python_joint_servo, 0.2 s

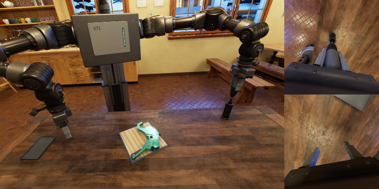R joints 82 47 -107 125 -74 -17 61, 389 -299 143, 0 -1 -100, -97 -26 0, 80. L joints 105 62 -127 67 -72 19 -10, 485 622 226, -2 -6 -100, 97 -26 0, 35. Torso joints 817. Base. Camera 938 -85 572, -83 26 -49, 33 94 -5
right.servo_j([1.436, 0.819, -1.866, 2.174, -1.293, -0.301, 1.066])
right.gripper.move(0.080)
left.servo_j([1.836, 1.088, -2.223, 1.169, -1.251, 0.338, -0.175])
left.gripper.move(0.035)
torso.move(0.817)
base.move(0.000, 0.000, 0.000)

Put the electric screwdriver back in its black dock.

right.servo_j([1.436, 0.820, -1.866, 2.174, -1.293, -0.301, 1.065])
left.servo_j([1.760, 1.080, -2.211, 1.147, -1.188, 0.340, -0.168])
left.gripper.move(0.000)
